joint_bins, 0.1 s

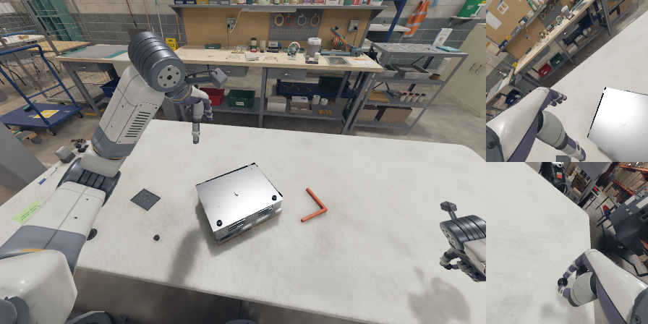R joints 1 60 -10 90 25 -93 106, 407 -618 834, 0 1 -100, -17 -99 -1, 6, tips 15 31 124, 16 61 125, 7 44 66, -10 42 59, -21 41 54. L joints 65 33 -32 114 47 -115 44, 548 192 1181, 0 0 -100, -100 0 0, 96, tips 15 12 123, 21 -106 124, 4 -106 125, -13 -107 122, -28 -104 102. Torso joints 751. Base. Camera 130 11 1466, 71 11 -69, 15 -99 0

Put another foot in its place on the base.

127 128 129 127 128 129 128 0 128 128 128 128 128 128 128 128 128 128 128 128 128 128 128 129 127 127 128 128 127 129 255 128 128 128 128 128 128 128 128 128 128 128 128 128 128 128 128 128 151 128
